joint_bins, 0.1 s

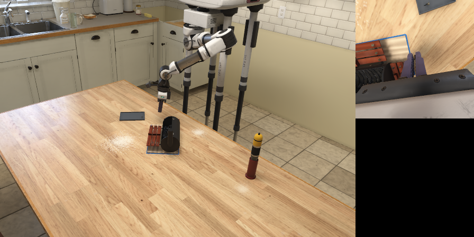R joints -79 109 114 123 86 53 1, 624 146 91, 10 -8 -99, -64 -77 0, 6. Torso joints 667. Base. Camera 1571 1298 891, -60 -63 -50, -74 67 4

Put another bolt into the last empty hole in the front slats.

131 128 129 124 125 134 143 10 128 128 128 128
